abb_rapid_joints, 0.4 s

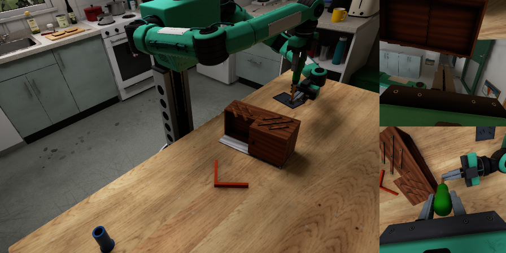R joints 95 0 -84 74 -87 97 -98, 590 124 1113, 0 0 -100, 13 99 0, 34. L joints 41 46 -55 87 142 -57 89, 592 134 949, 0 -99 -14, 100 0 0, 2. Torso joints 678. Base. Camera 1002 -740 1544, -63 47 -61, 65 75 -10
T_ROB_R: MoveAbsJ [95.3,-0.5,-84.0,73.7,-86.8,97.1,-97.7], vmax, fine, tool0;
T_ROB_R: g_MoveTo 34.0;
T_ROB_L: MoveAbsJ [40.9,45.6,-54.9,87.5,141.9,-56.6,89.0], vmax, fine, tool0;
T_ROB_L: g_MoveTo 2.2;
Set_torso [677.9];
Set_base [0.0,0.0,0.0];

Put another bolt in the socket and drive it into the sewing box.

T_ROB_R: MoveAbsJ [95.4,-0.5,-83.8,73.5,-86.5,97.2,-97.8], vmax, fine, tool0;
T_ROB_R: g_MoveTo 0.4;
T_ROB_L: MoveAbsJ [40.8,45.6,-54.9,87.4,142.0,-56.7,88.9], vmax, fine, tool0;
T_ROB_L: g_MoveTo 16.5;
